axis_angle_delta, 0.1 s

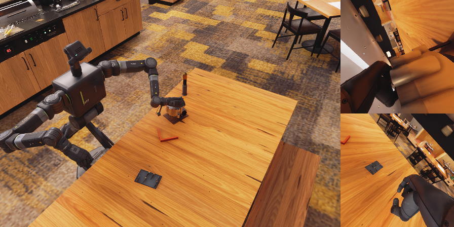R 436 -400 303, 0 0 -100, 94 34 0, 8, tips 18 31 106, 18 64 108, 7 44 74, -10 40 66, -21 39 60. L 524 457 152, 7 95 -29, -100 6 -6, 0, tips 18 -38 106, 19 -53 108, 6 -45 63, -10 -43 56, -22 -42 51. Base. Camera 1263 -829 1383, -41 62 -67, 84 54 -2

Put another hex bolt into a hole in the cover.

right position: 0.0 0.0 0.0; gripper: 0.8; thumb: 0.0 0.0 0.0; index: 0.0 0.0 0.0; middle: 0.0 0.0 -0.1; ring: 0.0 0.0 0.0; little: 0.0 0.0 0.0
left position: -0.1 0.0 -0.2; rotation: -0.87 0.14 -0.47 0.1; thumb: 0.1 -0.5 -0.2; index: 0.1 0.4 -0.3; middle: 0.0 0.0 0.0; ring: 0.0 0.0 0.0; little: 0.0 0.0 0.0
base: 0.0 0.0 0.0
